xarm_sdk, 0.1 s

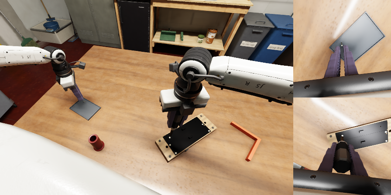R 400 24 167, 0 0 -100, 51 -86 0, 30. L 424 546 51, 0 -1 -100, -70 -72 1, 9. Base. Head 23 50. Camera 141 30 598, 59 25 -77, 39 -92 0
right.set_servo_cartesian([400.2, 24.1, 166.7, -179.8, 0.1, 30.7])
right.set_gripper_position(200)
left.set_servo_cartesian([424.3, 546.0, 51.4, 179.6, -0.3, -44.3])
left.set_gripper_position(63)
base.move(0.0, 0.0, 0.0)
head.move(22.7, 50.1)

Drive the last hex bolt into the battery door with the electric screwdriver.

right.set_servo_cartesian([400.1, 24.1, 167.6, -179.8, 0.1, 30.6])
right.set_gripper_position(133)
left.set_servo_cartesian([424.7, 547.2, 35.4, 180.0, -0.3, -44.4])
